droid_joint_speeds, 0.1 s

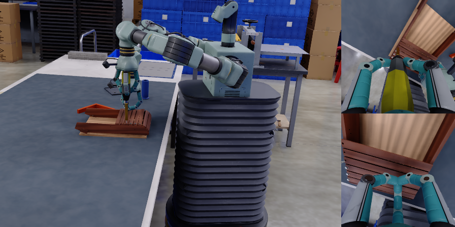R joints 110 0 -113 87 -88 75 -11, 474 90 73, 1 10 -99, -36 -93 -10, 0, tips 0 -7 132, 5 3 132, -6 3 131. L joints 118 40 -102 99 -108 114 -17, 491 221 201, 1 2 -100, 81 -59 0, 26, tips 0 20 144, 16 -16 144, -20 -5 144. Torso joints 218. Base. Camera 489 1777 652, -11 -94 -33, -99 10 5

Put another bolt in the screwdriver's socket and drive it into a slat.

[0.00, 0.00, 0.00, 0.00, 0.00, 0.00, 0.00, 1.00, 0.000, 0.000, 0.000, 0.000, 0.000, 0.000, 0.000, 0.000, 0.000, 0.00, 0.00, 0.00, 0.00, 0.00, 0.00, 0.00, 0.92, 0.000, 0.000, 0.000, 0.000, 0.009, 0.000, 0.000, 0.000, 0.000, 0.000, 0.000, 0.000, 0.00]
